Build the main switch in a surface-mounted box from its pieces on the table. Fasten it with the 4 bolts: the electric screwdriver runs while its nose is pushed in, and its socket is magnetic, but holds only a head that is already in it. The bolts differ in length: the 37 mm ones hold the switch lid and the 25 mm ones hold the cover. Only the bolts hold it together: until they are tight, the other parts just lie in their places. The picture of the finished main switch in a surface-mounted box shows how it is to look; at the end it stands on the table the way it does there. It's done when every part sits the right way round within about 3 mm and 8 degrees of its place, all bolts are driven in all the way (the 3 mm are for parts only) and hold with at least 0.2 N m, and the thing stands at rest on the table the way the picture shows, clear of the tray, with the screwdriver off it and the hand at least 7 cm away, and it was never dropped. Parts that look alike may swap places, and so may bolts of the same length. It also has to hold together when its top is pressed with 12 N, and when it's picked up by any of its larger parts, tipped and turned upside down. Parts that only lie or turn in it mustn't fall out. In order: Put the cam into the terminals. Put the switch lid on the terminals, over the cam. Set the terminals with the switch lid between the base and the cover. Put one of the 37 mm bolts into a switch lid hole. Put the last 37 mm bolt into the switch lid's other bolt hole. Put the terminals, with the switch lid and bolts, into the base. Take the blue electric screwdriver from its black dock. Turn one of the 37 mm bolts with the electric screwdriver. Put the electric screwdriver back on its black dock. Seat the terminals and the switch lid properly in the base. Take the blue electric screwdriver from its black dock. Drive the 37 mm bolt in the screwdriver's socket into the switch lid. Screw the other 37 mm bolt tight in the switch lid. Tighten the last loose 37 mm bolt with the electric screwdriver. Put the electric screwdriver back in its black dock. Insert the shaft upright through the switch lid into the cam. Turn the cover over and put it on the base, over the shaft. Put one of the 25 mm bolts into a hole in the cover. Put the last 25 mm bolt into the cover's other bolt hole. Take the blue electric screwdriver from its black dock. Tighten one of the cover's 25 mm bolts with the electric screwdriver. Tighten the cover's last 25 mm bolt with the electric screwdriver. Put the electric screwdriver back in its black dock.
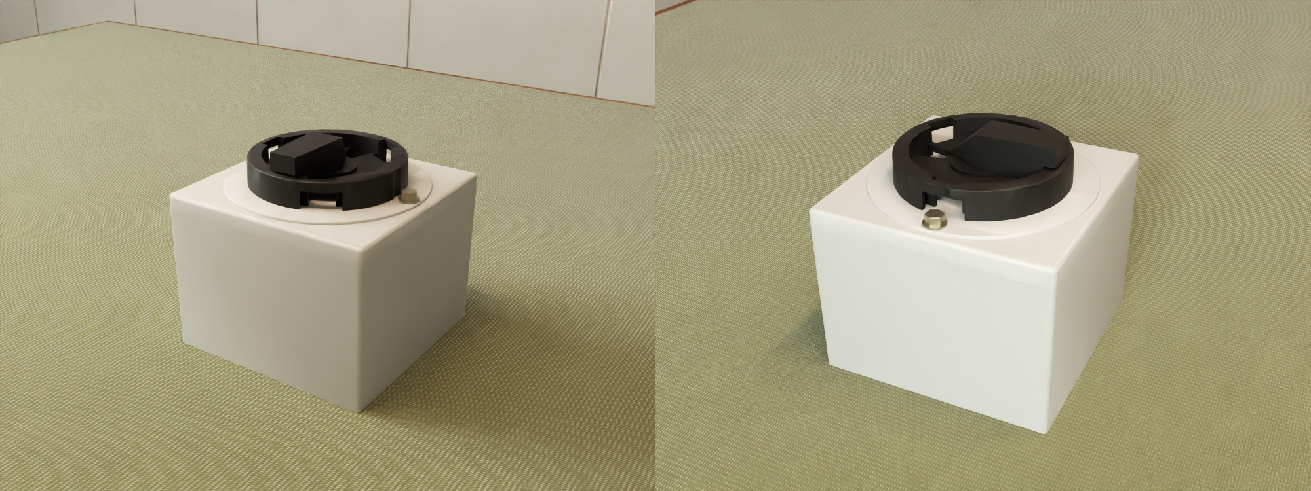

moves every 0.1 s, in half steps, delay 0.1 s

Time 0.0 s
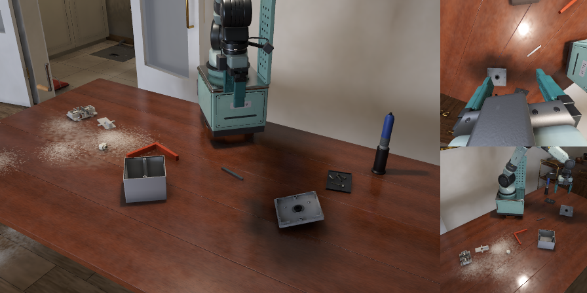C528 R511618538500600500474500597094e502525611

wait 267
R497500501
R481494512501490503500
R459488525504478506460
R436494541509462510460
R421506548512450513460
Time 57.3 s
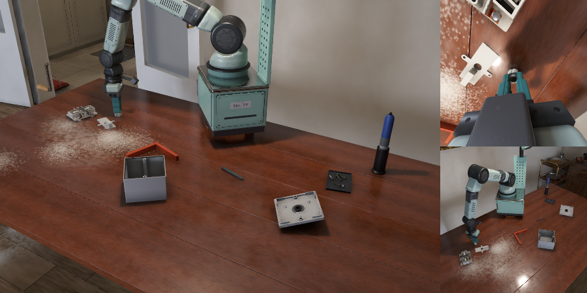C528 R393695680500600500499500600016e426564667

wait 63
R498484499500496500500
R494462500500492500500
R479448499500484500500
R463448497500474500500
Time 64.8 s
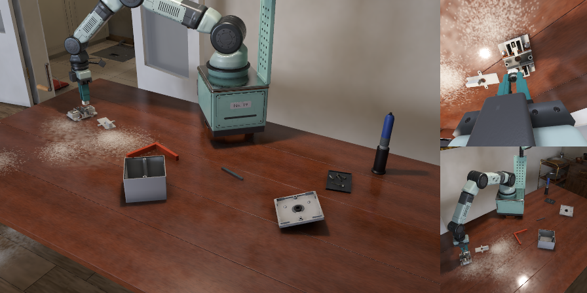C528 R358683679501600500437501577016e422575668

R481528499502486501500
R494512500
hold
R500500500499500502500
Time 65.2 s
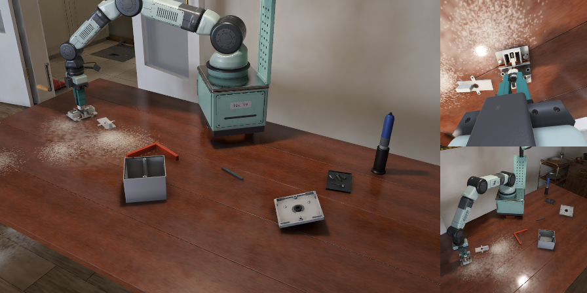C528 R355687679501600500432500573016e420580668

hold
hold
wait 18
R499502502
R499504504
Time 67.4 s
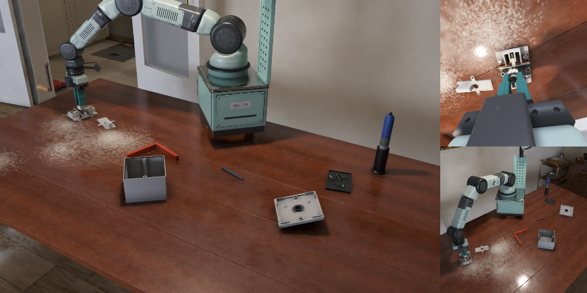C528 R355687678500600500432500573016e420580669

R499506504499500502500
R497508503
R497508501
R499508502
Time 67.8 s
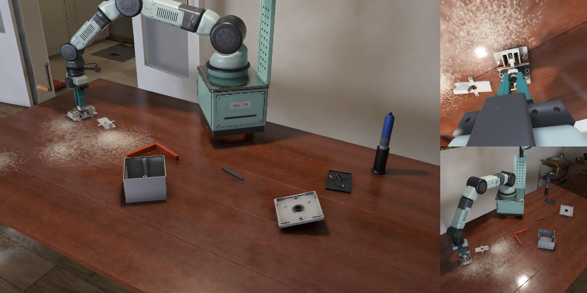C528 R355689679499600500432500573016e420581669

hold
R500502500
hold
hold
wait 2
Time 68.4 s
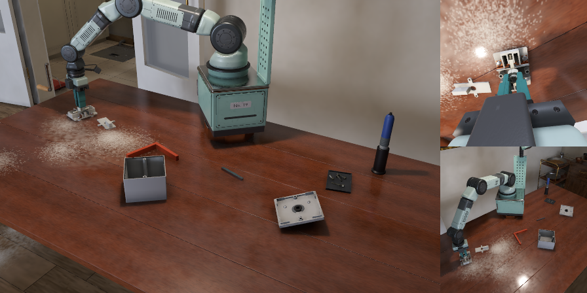C528 R355689679499600500432499573016e420581669

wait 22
R500500500499500502500
R500502500
R498502499499500502500
R498504499
hold
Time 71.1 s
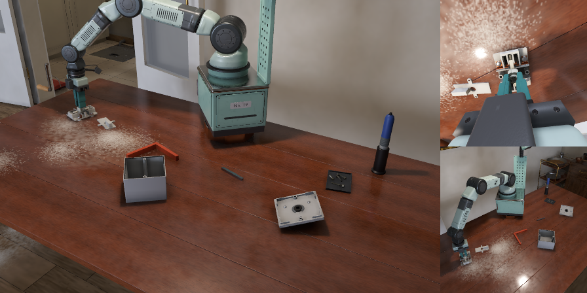C528 R355690679498600499432499573016e420581670

hold
R502504501
R503502503
hold
R502502501
R499502497
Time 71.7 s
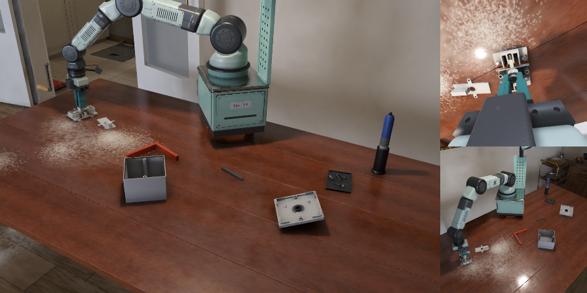C528 R355690679498600499432499573016e420581670

hold
R499502497
R498502499
R500502500
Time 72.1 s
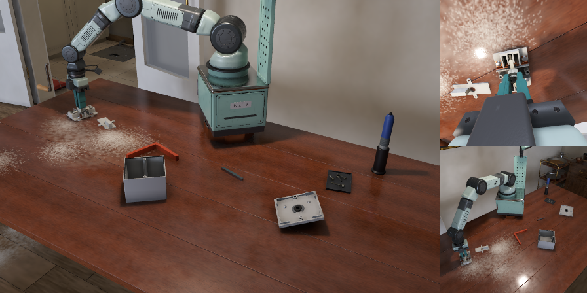C528 R355690679498600500432499573016e420582670

hold
hold
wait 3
R500504500
R500508500
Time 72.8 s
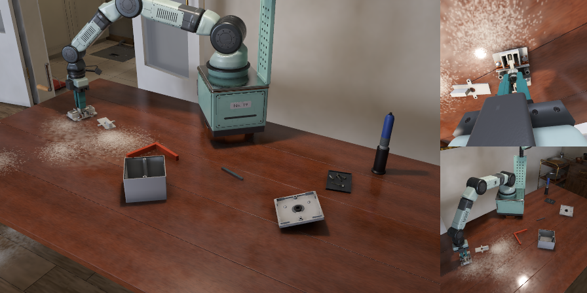C528 R355690679498600499432499573016e420582670

R500510500
R500508500
R500508500
R500508500
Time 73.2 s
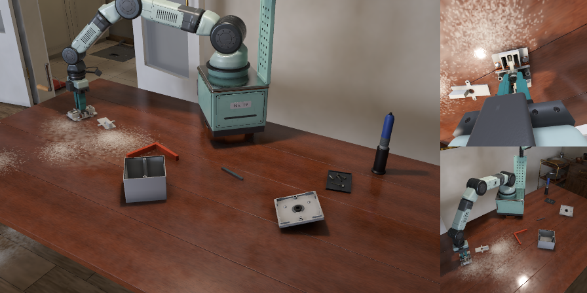C528 R355692679498600499432499573016e420583670

R500510500
R500510500
hold
R500500500
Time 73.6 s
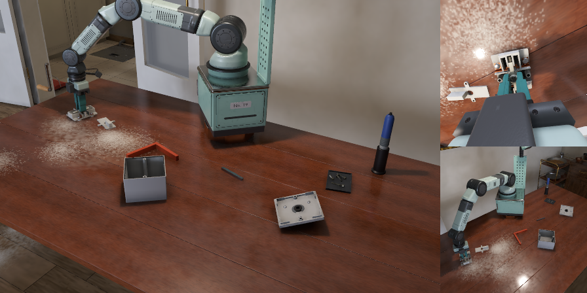C528 R355694679498600500432499573016e419584670

hold
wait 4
R500500500500500500515
R500500500500500500504
hold
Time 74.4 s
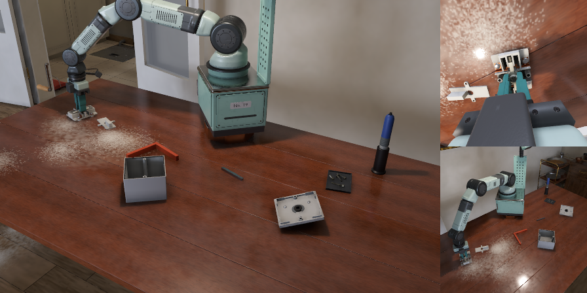C528 R355694679498600499432499573023e419584670

hold
hold
hold
hold
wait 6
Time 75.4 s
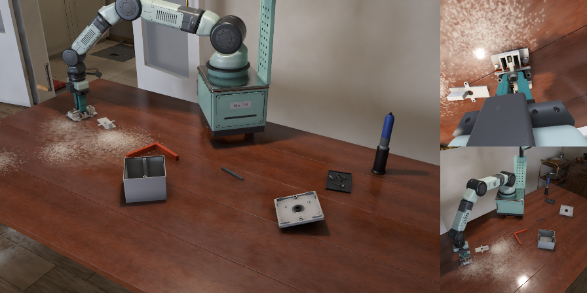C528 R355694679498600499432499573020e419584670

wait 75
R502482501
R502456501
R506442496500490500500
R515446488500476500524
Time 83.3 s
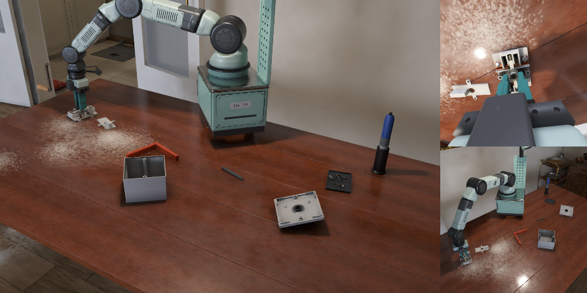C528 R355688679498600499431499573020e421578670

R530456481502460501500
R542464473503444499500
R551472465501436498500
R558480459501434498500
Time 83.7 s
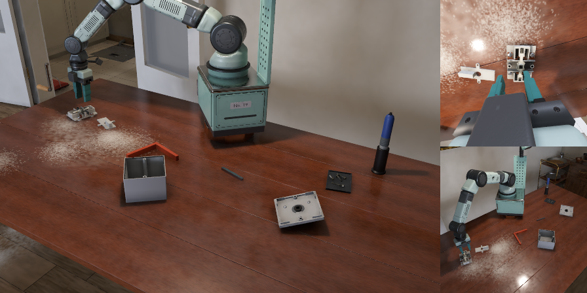C528 R362679674498600500411498546044e426566670

R563486457501434498500
R566492454501432498500
R565500456501432498500
R563506455503432499500
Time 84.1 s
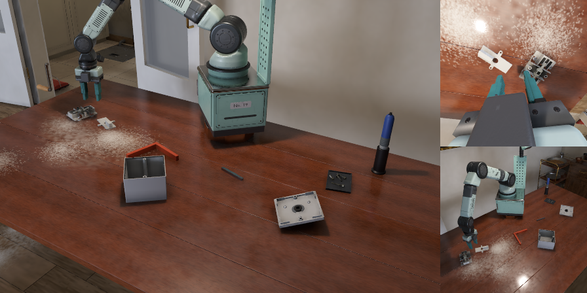C528 R373677667499600499400499506044e430558670

R558514459501434498500
R552522464501436498500
R539528474500448500500
R527532480500462500500
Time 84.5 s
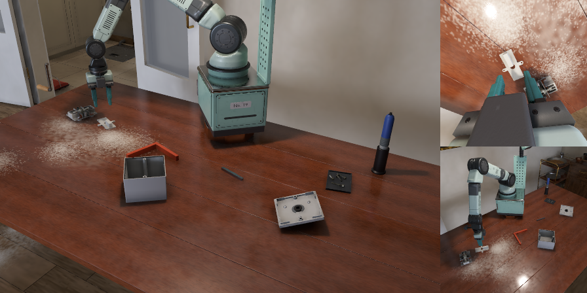C528 R387680657500600500411500454044e432555669

R516526491501478498500
hold
hold
hold
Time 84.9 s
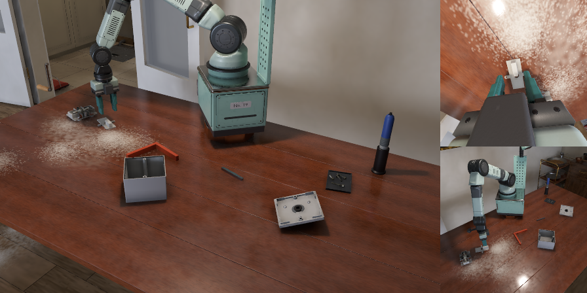C528 R389684655500600500418500442044e431556668

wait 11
R500502500500500500483
R497518501
R495540502
R495556502500498500500
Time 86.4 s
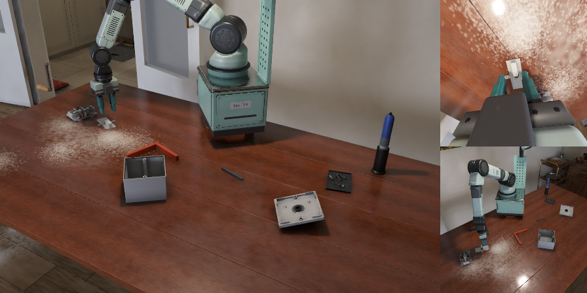C528 R389686656500600500418500442027e429559668

R495562502
R497550503
R499534502
R501518498
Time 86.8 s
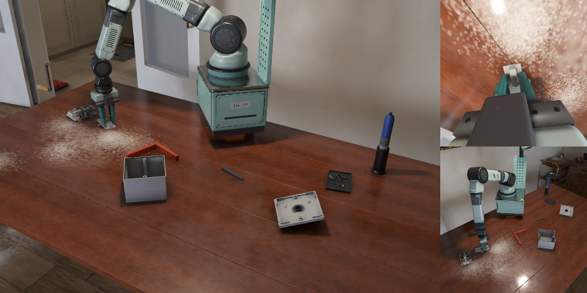C528 R388697656501600500419501442027e425567668

hold
hold
hold
hold
hold
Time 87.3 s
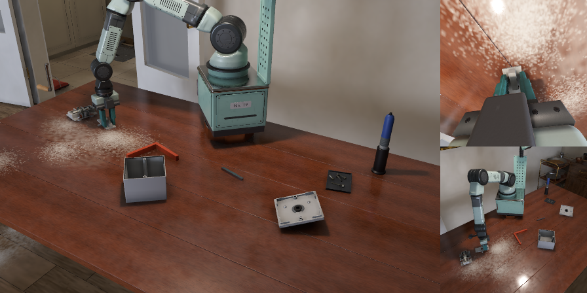C528 R388699656500600500419500442027e424568667

hold
hold
hold
hold
R500500500500500500473
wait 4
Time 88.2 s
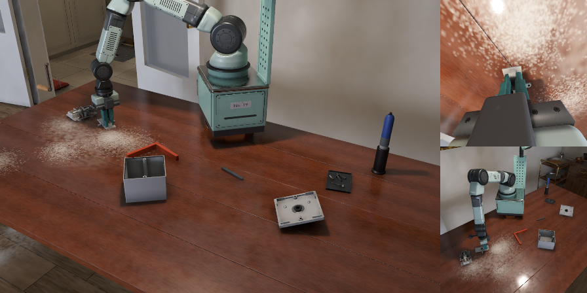C528 R388699656500600500419500442011e424568667

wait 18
R499492502
R497472501500502500500
R493454502500510500500
R483446506500524500500
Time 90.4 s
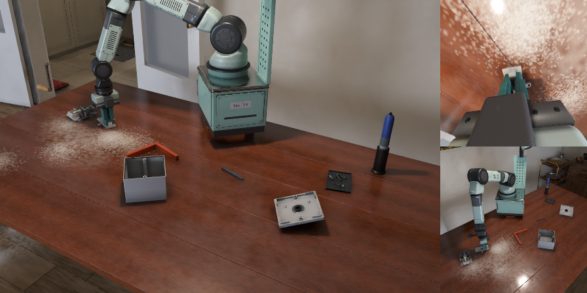C528 R388697656500600500418500442011e425566668

R472450513500538500500
R458456521500554500500
R446464525500562500500
R437472528500564500500
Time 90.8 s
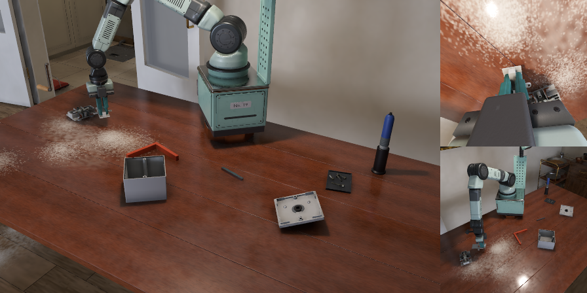C528 R381686659500600500404500471011e428561668

R431478532500566500500
R427486535500566500500
R426496533499566502500
R426502533501568503500
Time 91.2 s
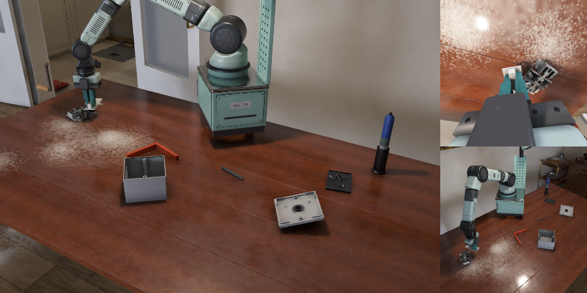C528 R367682666501600500402501518011e425568668

R431508530502564501500
R441514527500560500500
R453524523499554502500
R466530517499542502500
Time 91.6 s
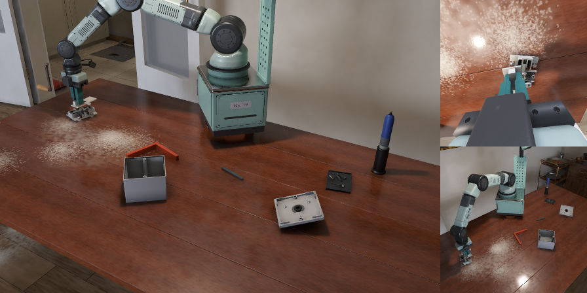C528 R353684672500600500420500560011e420580667

R478530509501528503500
R490518505500514500500
R497506501500504500500
hold
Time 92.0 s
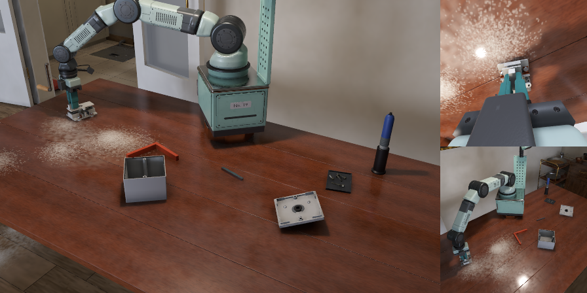C528 R349689674500600500432500573011e418586667

hold
hold
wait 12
R498506499502500501500
R498510499503500499500
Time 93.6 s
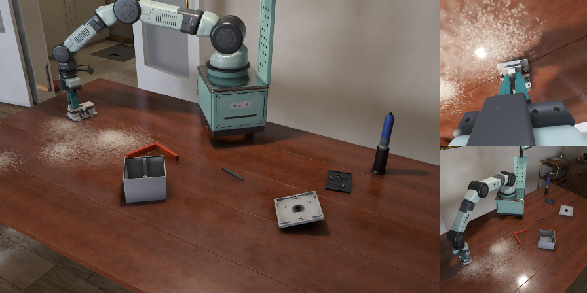C528 R349689674500600500431500573011e418586666

R500512500
R501510503
R500510500
R500508500
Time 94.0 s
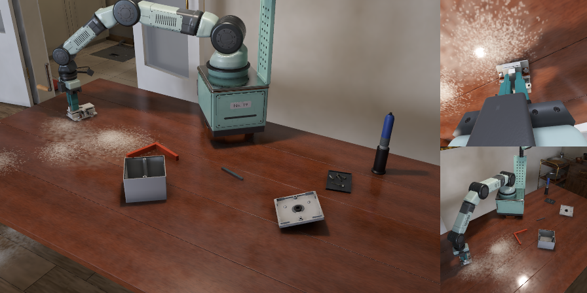C528 R349691674500600501431499573011e418589666

R500506500
R500498500
hold
R498496499
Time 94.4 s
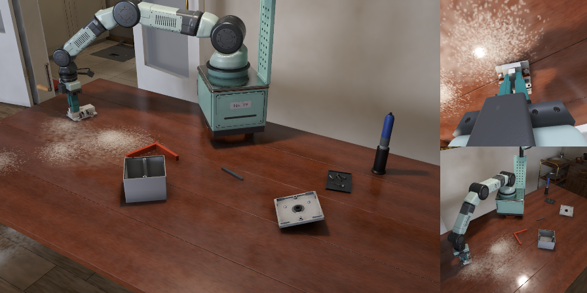C528 R349691674500600501431499573011e418588666

hold
hold
R500500500
hold
R498500499500498500500
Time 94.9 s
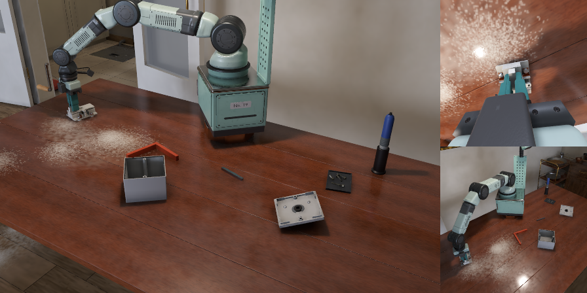C528 R349691674500600501431499573011e418589666

R498502499
R499504497
R499504496502500501500
R501502496
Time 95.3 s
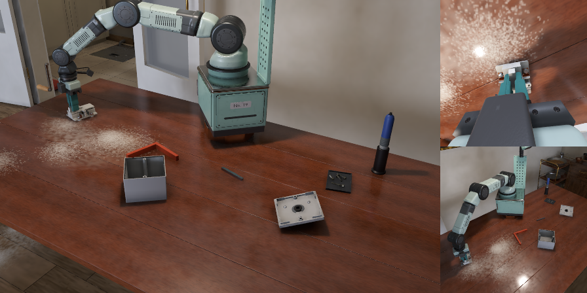C528 R349691674501600503431499572011e418589665

R503502497
R503502499
R502502501
R501502504498500499500
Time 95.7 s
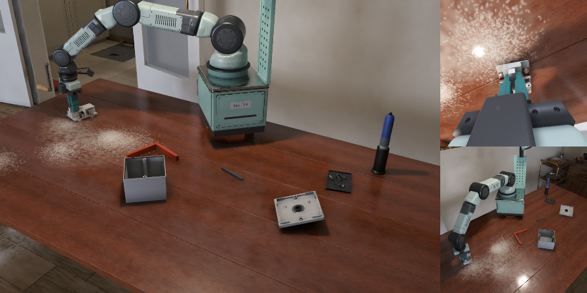C528 R350691674500600503431498572011e418588665

R499502504
R497502503
R496502501
R496502499
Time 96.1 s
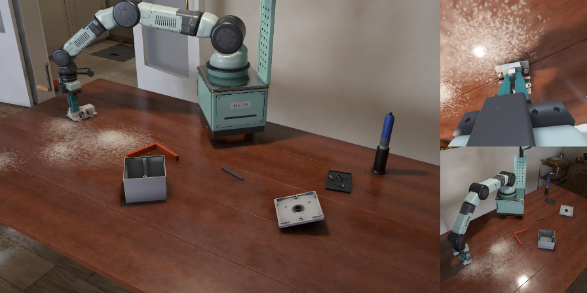C528 R349692674501600502431499572011e418590666

R497502497
R499504496
R501504496
R503504497
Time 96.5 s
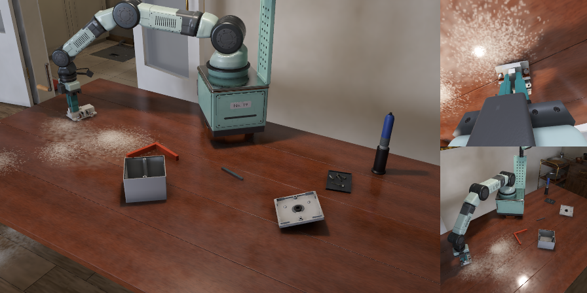C528 R349692674501600502431499572011e417590666

hold
R503502499
R502502501
hold
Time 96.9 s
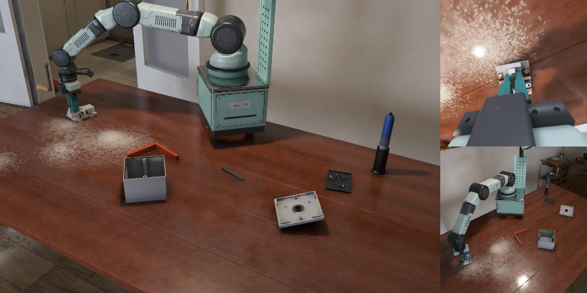C528 R349692674501600502431499572011e418590666

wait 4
R500504500
R502508501
R502510501
R500500500
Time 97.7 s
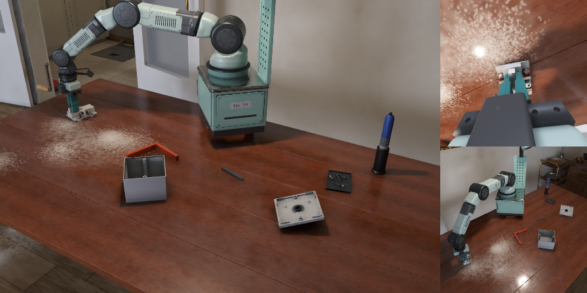C528 R349692674501600502431499572011e417590666

hold
hold
hold
hold
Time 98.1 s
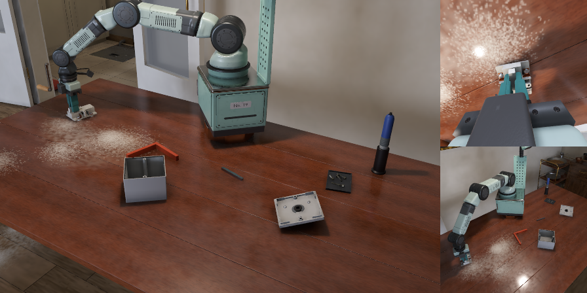C528 R349692674501600502431499572011e417590666

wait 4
R497502501500502500500
R499502504
R501502504
R504502506
R505502504
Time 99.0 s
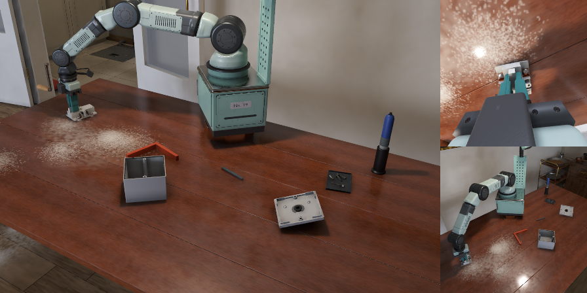C528 R349692674501600502431499573011e418590666

R508502501
R507502498
R504502495
R500502494
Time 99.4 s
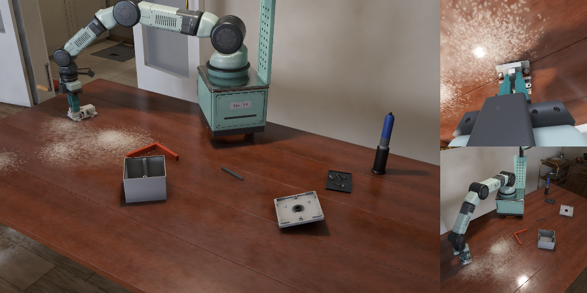C528 R350692674500600502431499573011e418589666

R496502494
R493502495
R492502497
R495502502
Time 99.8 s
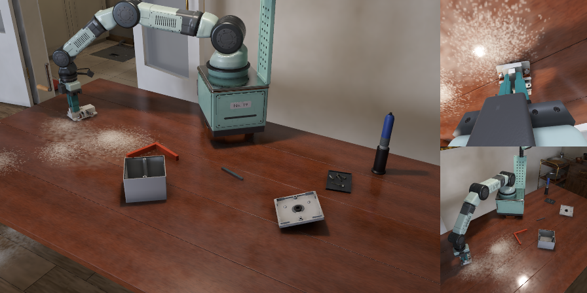C528 R350692674501600502431499573011e417590665

hold
R501502504
R503502503
hold
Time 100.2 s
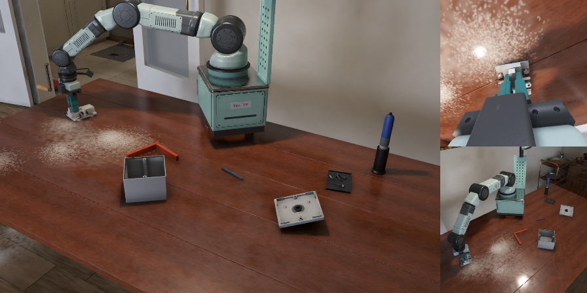C528 R349692674501600501431499573011e418590666

R502502501
hold
hold
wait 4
R501504498
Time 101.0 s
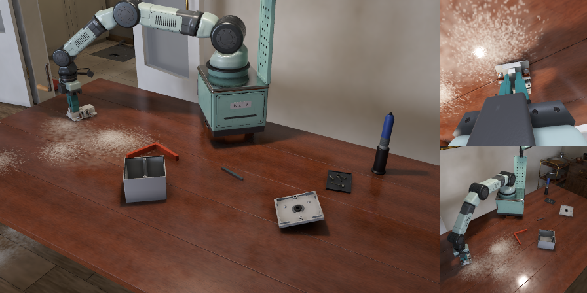C528 R349692674501600502431499573011e418590666

R501508498500498500500
R503508499
R500500500500500500500
hold
